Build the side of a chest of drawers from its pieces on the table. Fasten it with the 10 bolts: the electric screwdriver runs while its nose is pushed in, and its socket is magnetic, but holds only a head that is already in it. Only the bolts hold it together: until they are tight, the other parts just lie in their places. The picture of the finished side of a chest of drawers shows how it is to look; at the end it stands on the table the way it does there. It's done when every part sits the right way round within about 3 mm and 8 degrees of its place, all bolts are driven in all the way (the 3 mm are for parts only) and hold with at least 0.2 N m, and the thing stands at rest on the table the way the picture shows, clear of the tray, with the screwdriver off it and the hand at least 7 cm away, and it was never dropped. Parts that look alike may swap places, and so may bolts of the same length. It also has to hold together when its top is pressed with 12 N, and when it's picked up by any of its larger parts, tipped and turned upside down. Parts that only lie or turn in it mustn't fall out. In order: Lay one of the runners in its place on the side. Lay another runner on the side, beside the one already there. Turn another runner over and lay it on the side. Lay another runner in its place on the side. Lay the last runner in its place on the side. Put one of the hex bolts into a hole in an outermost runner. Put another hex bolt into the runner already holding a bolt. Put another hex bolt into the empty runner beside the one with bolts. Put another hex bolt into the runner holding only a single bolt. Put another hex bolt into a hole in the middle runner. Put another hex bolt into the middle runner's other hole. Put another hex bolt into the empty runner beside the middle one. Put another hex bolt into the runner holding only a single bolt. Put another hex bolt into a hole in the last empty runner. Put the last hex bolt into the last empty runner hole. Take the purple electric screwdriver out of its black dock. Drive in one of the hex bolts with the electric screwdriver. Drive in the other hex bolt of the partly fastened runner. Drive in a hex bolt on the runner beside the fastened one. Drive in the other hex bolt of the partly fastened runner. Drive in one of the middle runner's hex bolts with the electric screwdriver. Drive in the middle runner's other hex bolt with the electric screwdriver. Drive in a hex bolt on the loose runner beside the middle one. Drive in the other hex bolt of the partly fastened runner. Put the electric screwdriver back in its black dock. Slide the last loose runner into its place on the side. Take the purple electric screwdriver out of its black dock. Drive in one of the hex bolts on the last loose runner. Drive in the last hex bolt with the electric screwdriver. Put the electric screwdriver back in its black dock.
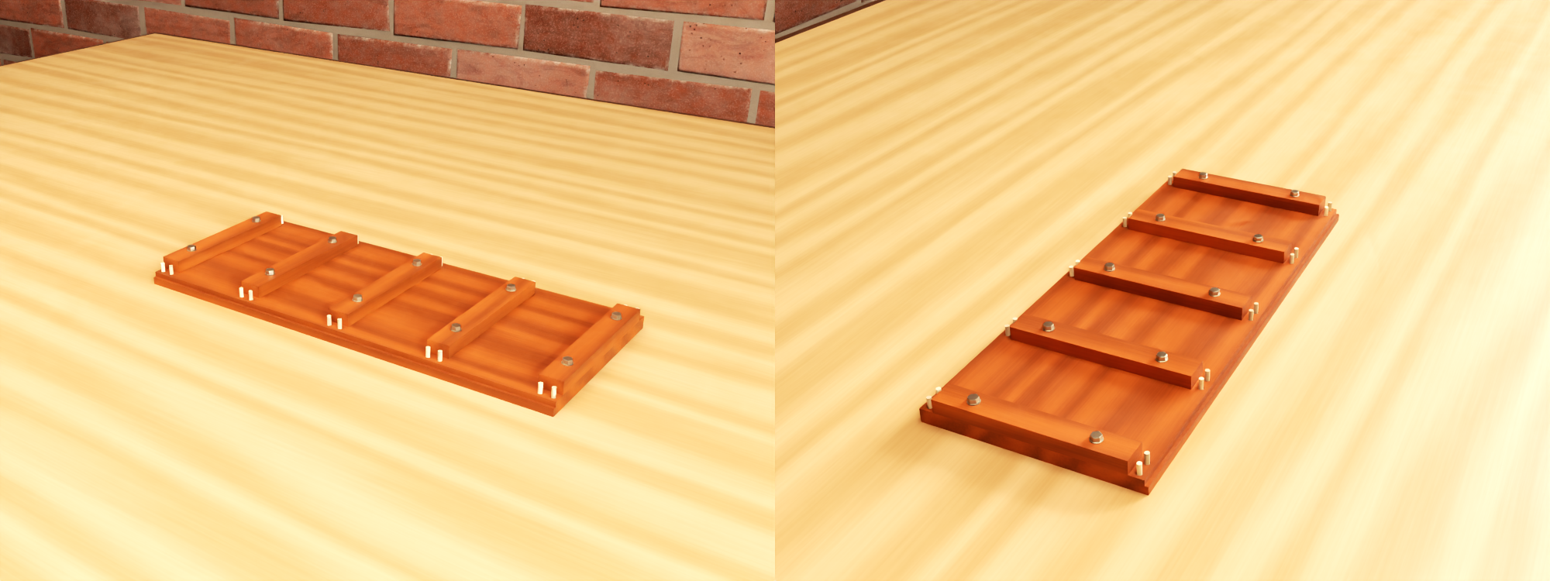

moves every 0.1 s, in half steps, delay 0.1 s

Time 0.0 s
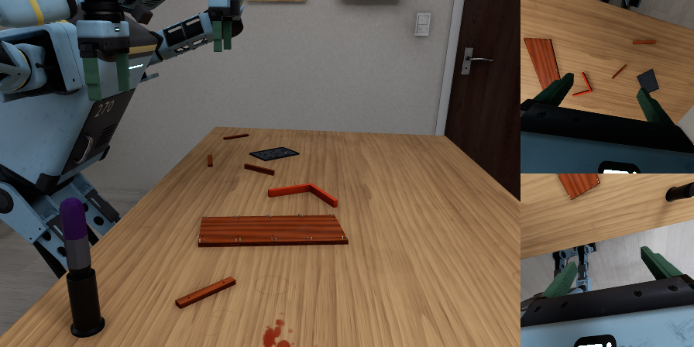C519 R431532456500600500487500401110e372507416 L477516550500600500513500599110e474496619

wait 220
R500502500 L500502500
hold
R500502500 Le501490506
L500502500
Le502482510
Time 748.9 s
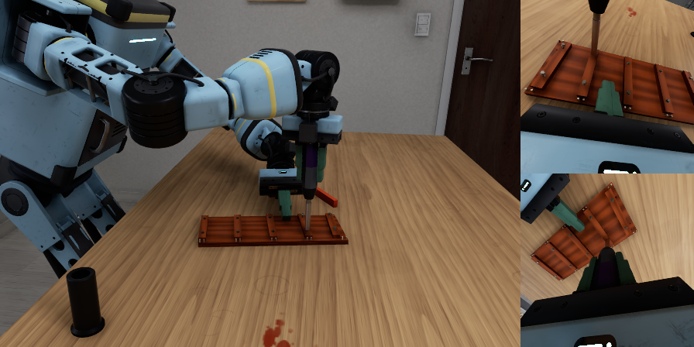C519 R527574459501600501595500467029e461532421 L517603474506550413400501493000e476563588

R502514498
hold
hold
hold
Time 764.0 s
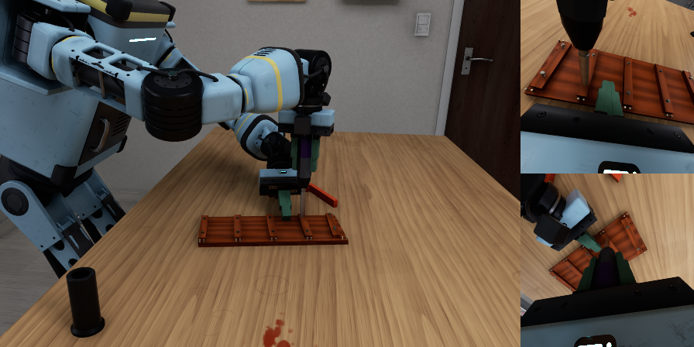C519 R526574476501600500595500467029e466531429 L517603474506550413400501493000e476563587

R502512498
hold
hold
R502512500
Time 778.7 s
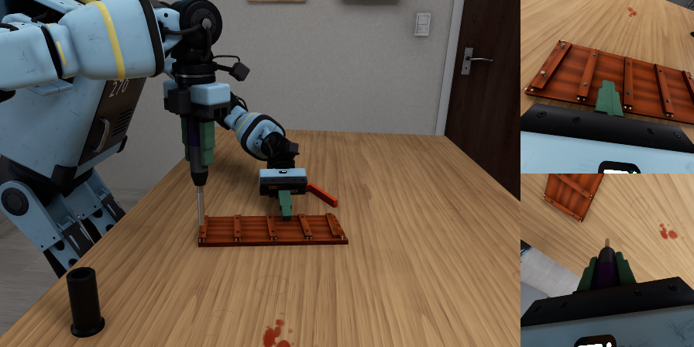C519 R472553421501600501573500431029e400510387 L518603474506550413400501493000e476563588

R435484426498516502500
R433484426498516500500
R431484427500516500500e404462519
R431484427500516500500
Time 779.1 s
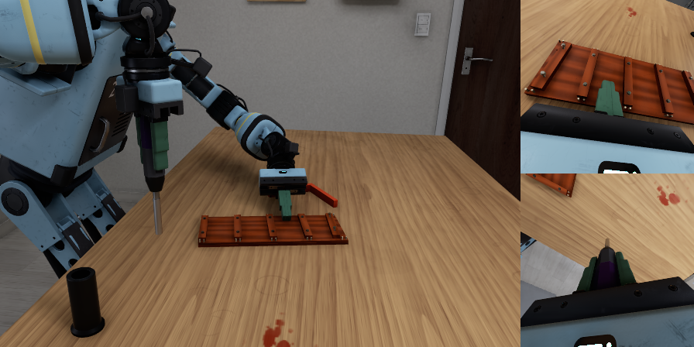C519 R457550405501600500564499423029e379501389 L518603474506550413400501493000e476563588

R433486426500516500500
R438488432500516500500
R447494442500514502500
R462504458498510502500e466494514
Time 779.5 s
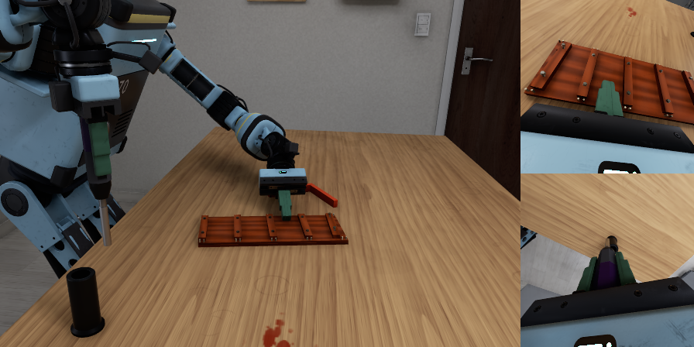C519 R442548390501600501554500416029e364495395 L517603474506550413400501493000e476563588

R481520475
R496528489
R501524496
R502512500
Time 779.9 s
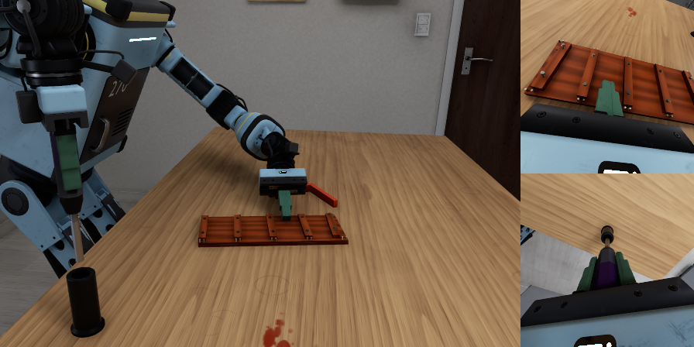C519 R438552386501600500552500414029e362495396 L517603474506550413400501493000e476563587

hold
hold
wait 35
R502500498
R500504498
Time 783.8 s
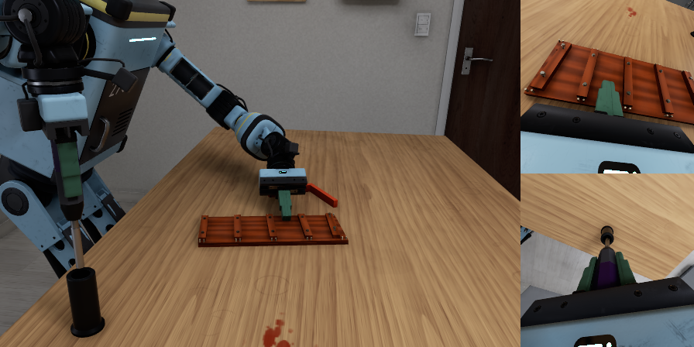C519 R438553386501600500552499415029e362495396 L517603474506550413400501493000e476563587

R500512498
R502524500
R502538500
R502548500
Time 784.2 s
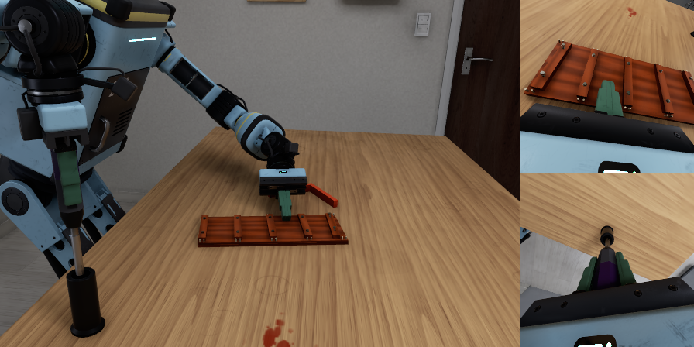C519 R438558386501600500552499414029e362495396 L517603474506550413400501493000e476563587

R502552500
R504552497
R502552498
R502550498
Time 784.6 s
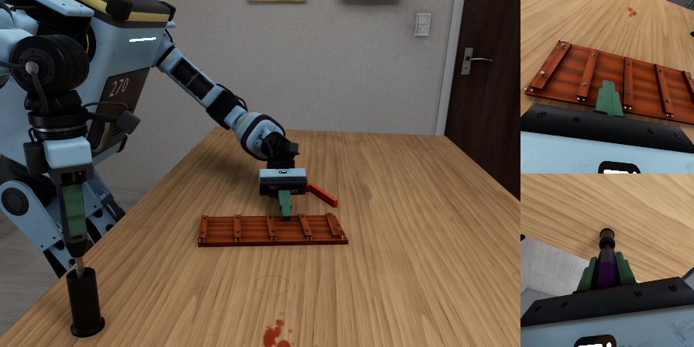C519 R438569386501600500552500415029e364495395 L517603474506550413400501493000e476563587

R502544500e509512494
R502530500
R504516499
R502506500
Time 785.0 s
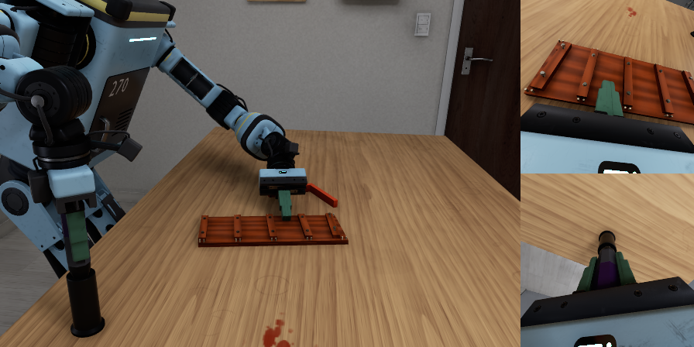C519 R438576386501600500552500415029e365497394 L517603474506550413400501493000e476563587

hold
hold
hold
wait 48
R502502498500500500522
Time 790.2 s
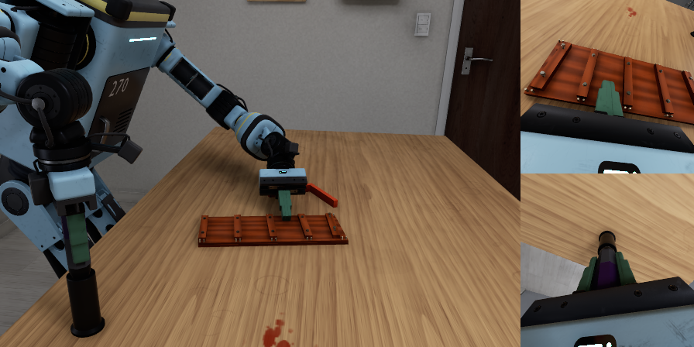C519 R438577386501600500552499415029e365497394 L517603474506550413400501493000e476563587

hold
hold
hold
R502500500
R502492500
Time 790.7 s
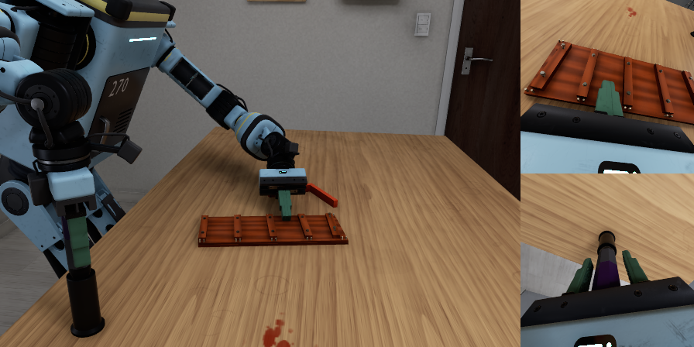C519 R438577386501600500552499415051e365496394 L517603474506550413400501493000e476563587

R502480500
R502454500
R502432500
R502418500
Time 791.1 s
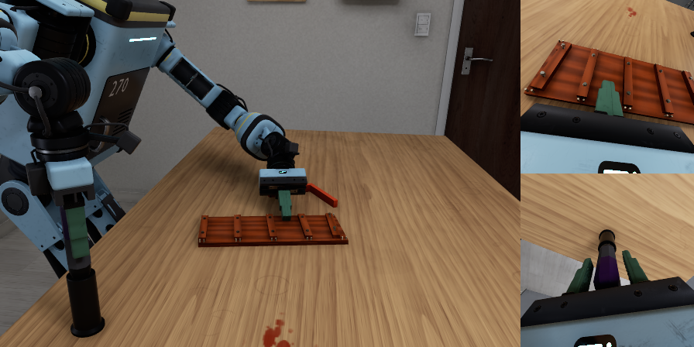C519 R438569386501600500552499415051e363495395 L517603474506550413400501493000e476563587

R502416500e487498506
R502422500
R509440503
R520472513502496502500
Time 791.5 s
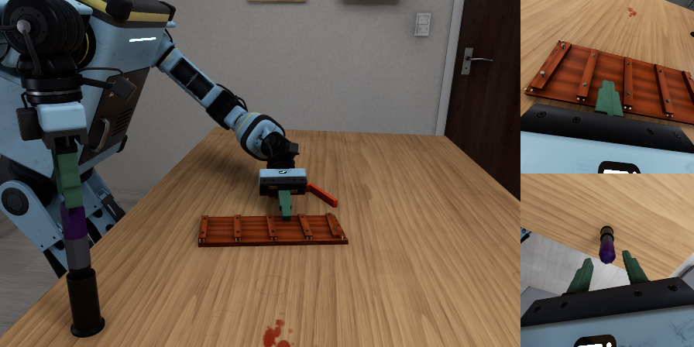C519 R438552386501600499552499414051e361494396 L517603474506550413400501493000e476563587

R535502526502490502500
R556522543500484500500
R571530557500480500500
R580534563500480500500
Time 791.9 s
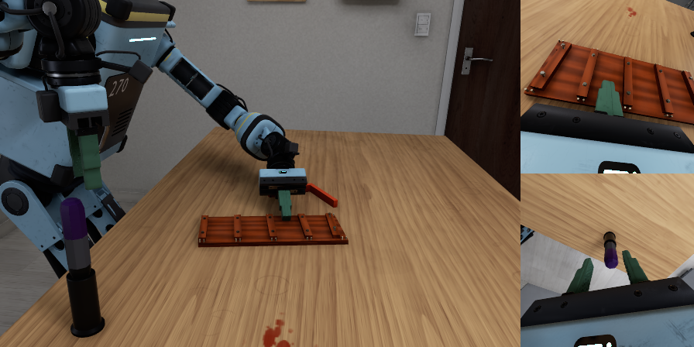C519 R446552393501600500559500419051e371498392 L517603474506550413400501493000e476563587

R582534563500478500478
R582536563500478500500
R580534561500478500500
R580534563500478500500
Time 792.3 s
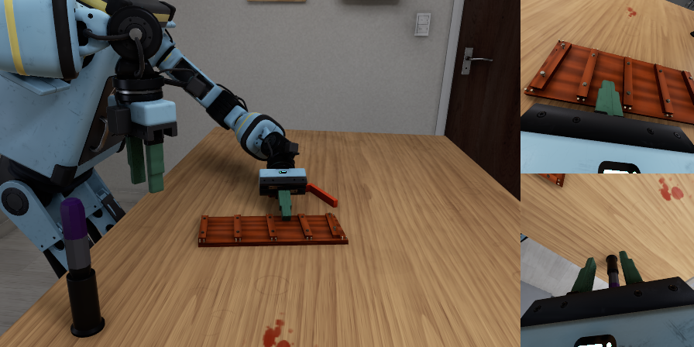C519 R463559407500600500571500430029e391507387 L517603474506550413400501493000e476563587

R580534565500478500500
R580534563500478500500
R580532563500478500500
R580532563500478500500e597538524
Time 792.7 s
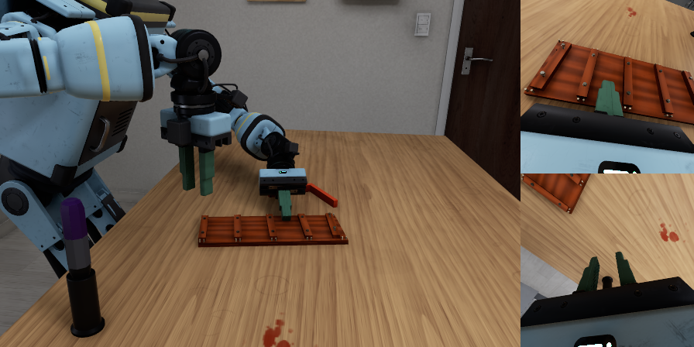C519 R480566421500600500582500443029e413518389 L517603474506550413400501493000e476563587

R580534563500478500500
R582534561500478498500
R580534563500478498500
R580532563500478500500
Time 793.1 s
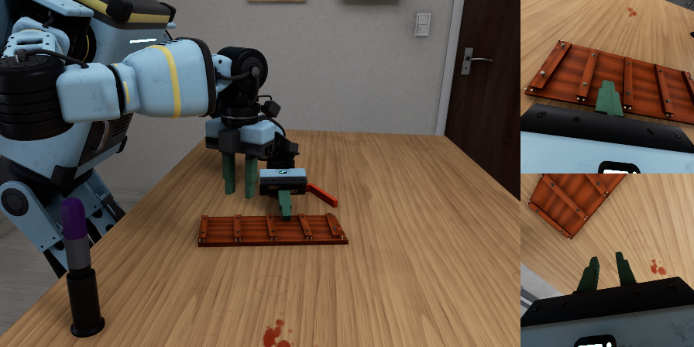C519 R497573434500600500590500457029e433525397 L517603474506550413400501493000e476563588

R580532563500478500500
R580534563500478500500
R580534565500478500500
R580534563500478498500
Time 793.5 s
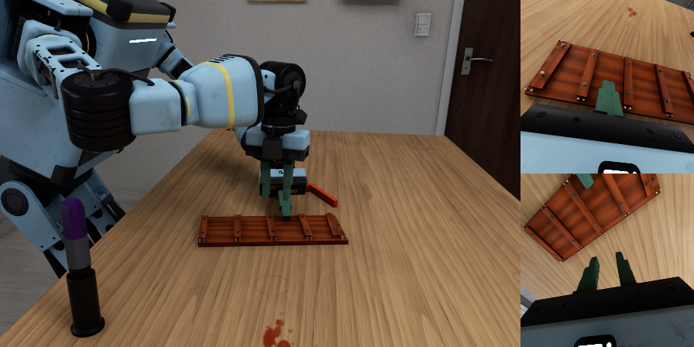C519 R514580448499600500596501472029e451531410 L517603474506550413400501493000e476563588

R580534563500478498500e567506574
R580534563500478500500
R580532563502478500500
R573532557502480498500
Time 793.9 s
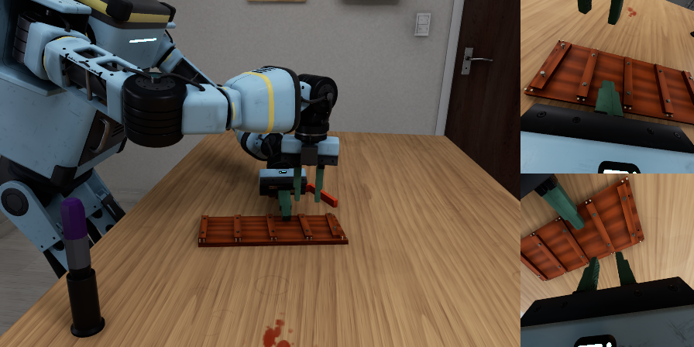C519 R531587462499600500599501489029e465532428 L517603474506550413400501493000e476563588

R561530546500484498500
R541534527500490498500
R522536512
R508532501500498500500
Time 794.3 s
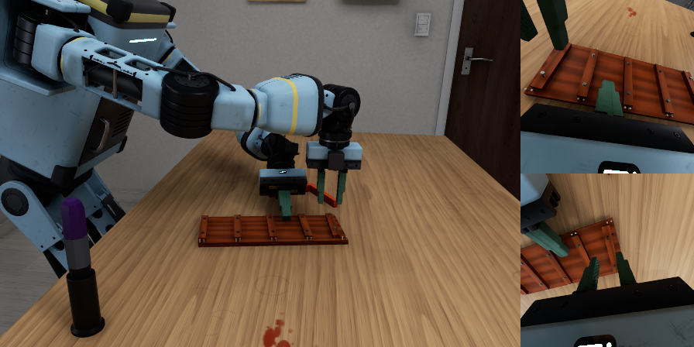C519 R541593471499600500600501499029e471533441 L518603474506550413400501493000e476563588

R504522497
hold
hold
hold
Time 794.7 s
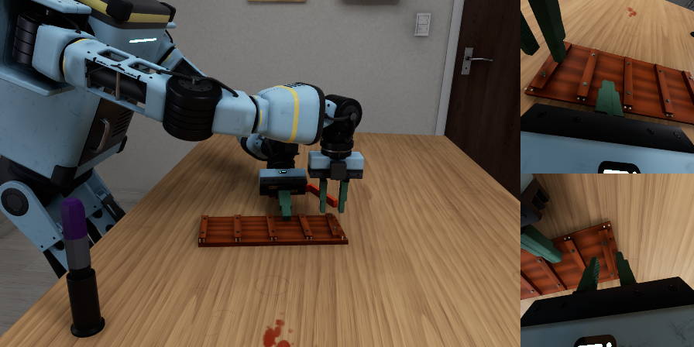C519 R542597471499600500600501500029e471534442 L517603474506550413400501493000e476563588

hold
R502504500
hold
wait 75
R503508493
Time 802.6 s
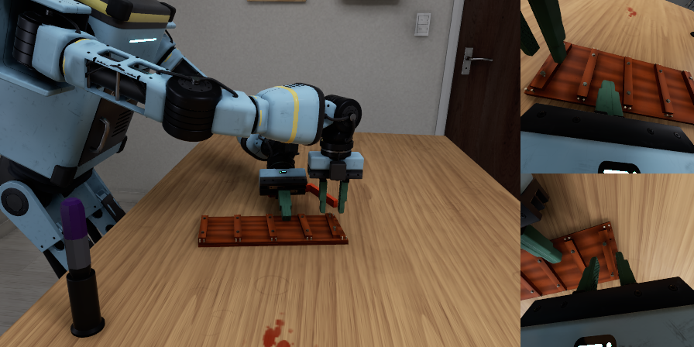C519 R542597471499600500600501500029e471534442 L517603474506550413400501493000e476563588

R504520485
R503530483
R504534487
R505528493
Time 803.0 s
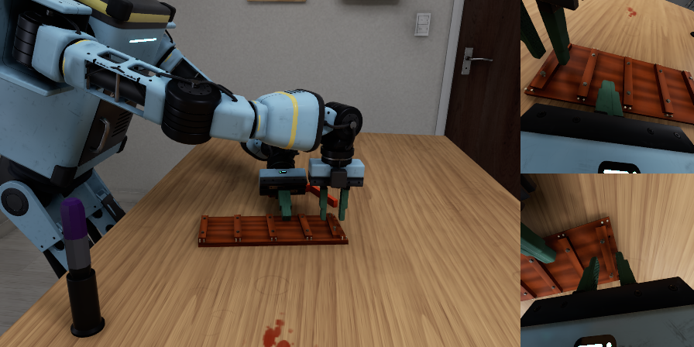C519 R542602469499600500600501500029e471536442 L517603474506550413400501493000e476563588

R504520497
R502510498
hold
hold
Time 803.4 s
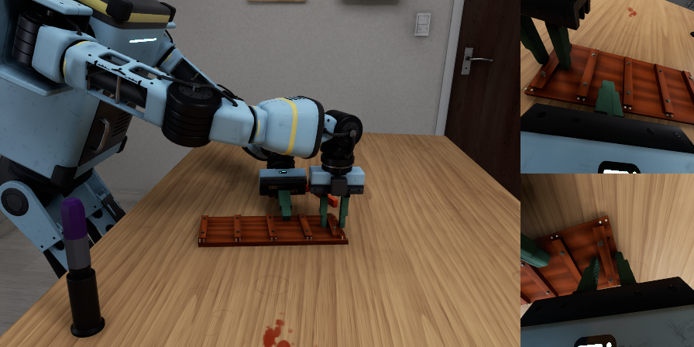C519 R542604468499600500600501500029e471537443 L517603474506550413400501493000e476563588

R502502500500502500470
hold
hold
hold
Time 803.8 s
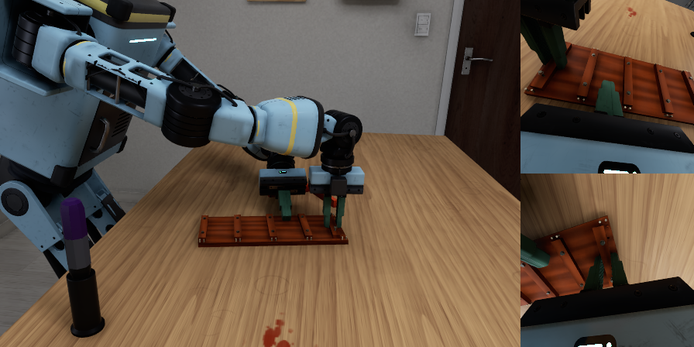C519 R542604468500600500600500499014e471537443 L517603474506550413400501493000e476563588

hold
hold
hold
hold
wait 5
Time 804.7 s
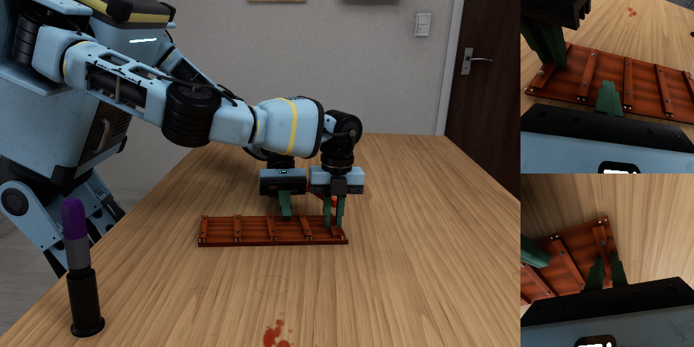C519 R542604468500600500600500499014e471537443 L517603474506550413400501493000e476563588

hold
hold
hold
hold
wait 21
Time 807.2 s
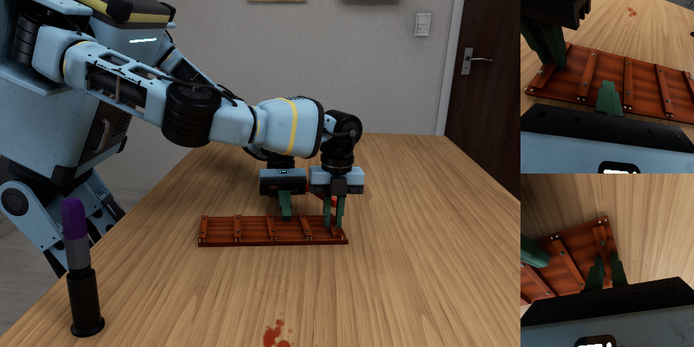C519 R542604468500600500600500499014e471537443 L517603474506550413400501493000e476563588

hold
hold
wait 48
R502502498
R502498498
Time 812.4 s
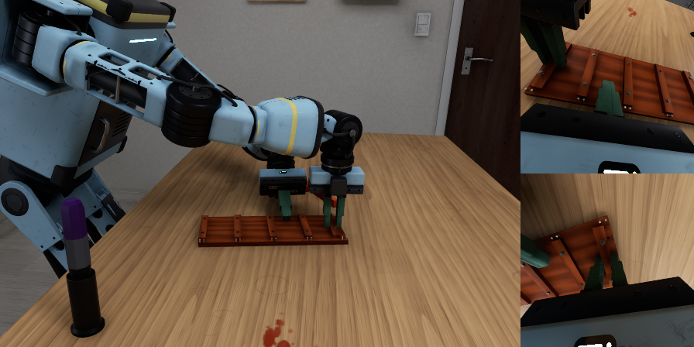C519 R542604468500600500600500499014e471537443 L517603474506550413400501493000e476563588

R502494498
R504490499
R506492499500498500500
R508496501500496500500
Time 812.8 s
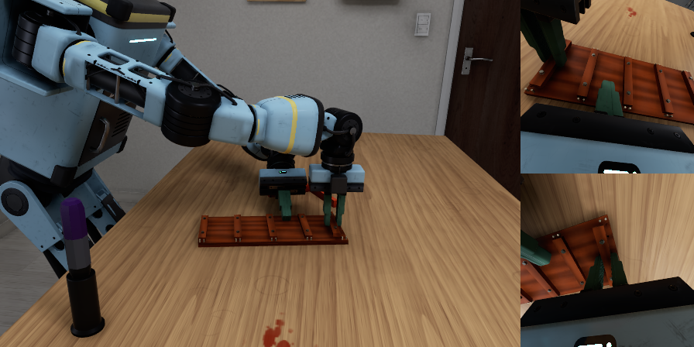C519 R542602468500600500600500499014e471537443 L517603474506550413400501493000e476563588

R510502500500494500500
R514502500500492500500
R514502500500492500500
R510502500
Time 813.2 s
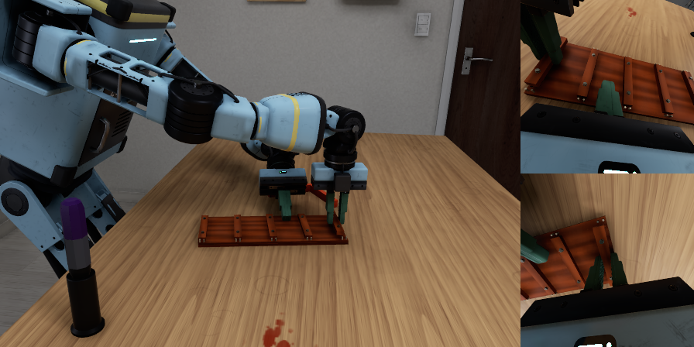C519 R544602468500600500600500504014e472536445 L517603474506550413400501493000e476563588

R506504499
R504506497
R502510500
R502512500
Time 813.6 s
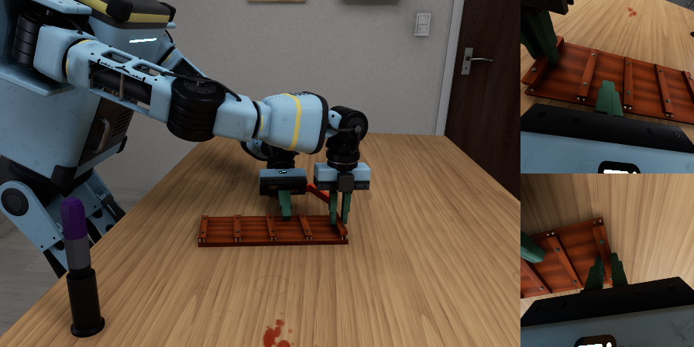C519 R545603468500600500600500505014e473536446 L517603474506550413400501493000e476563588

R502510500
R502510500
R502508500
R502506498
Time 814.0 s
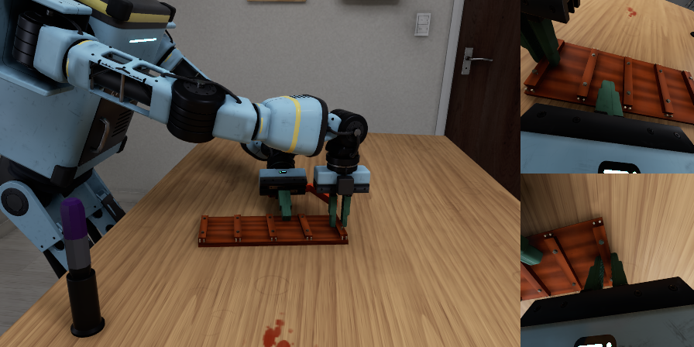C519 R545604469500600500600500505014e473537447 L517603474506550413400501493000e476563588

hold
hold
hold
hold
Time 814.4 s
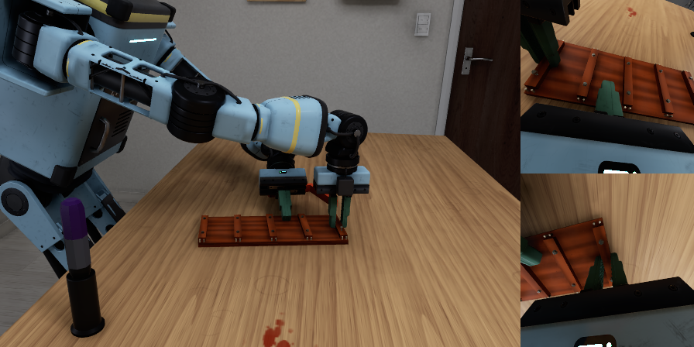C519 R545604468500600500600500505014e473537447 L517603474506550413400501493000e476563588

hold
hold
hold
hold
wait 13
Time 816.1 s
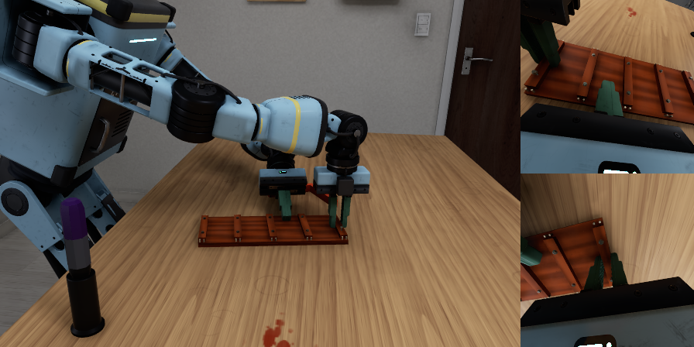C519 R545604468500600500600500505014e472537447 L517603474506550413400501493000e476563588

hold
hold
hold
hold
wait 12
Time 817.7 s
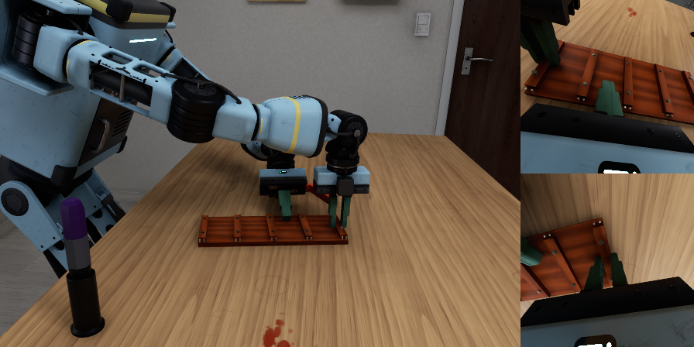C519 R545604468500600500600500505014e472537447 L517603474506550413400501493000e476563588

hold
hold
hold
hold
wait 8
